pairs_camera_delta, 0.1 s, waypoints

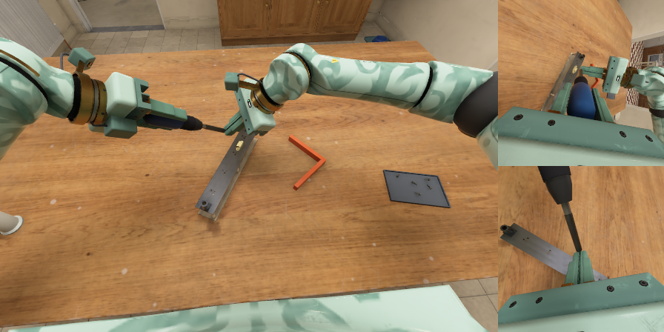R -47 -91 518, -62 36 70, -28 -93 23, 2. L -147 -89 402, 60 2 80, 77 -27 -57, 37. Base. Camera 515, 0 -54 -84

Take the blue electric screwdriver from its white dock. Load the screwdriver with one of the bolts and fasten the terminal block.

R: position x=+0 y=+0 z=-1 rotation rx=+0.0 ry=-0.1 rz=+0.0 grip=+14 | L: position x=+0 y=-1 z=+1 rotation rx=+0.2 ry=-0.1 rz=-0.1 grip=-10 | base forward=+0 left=+0 turn_left=+0.0
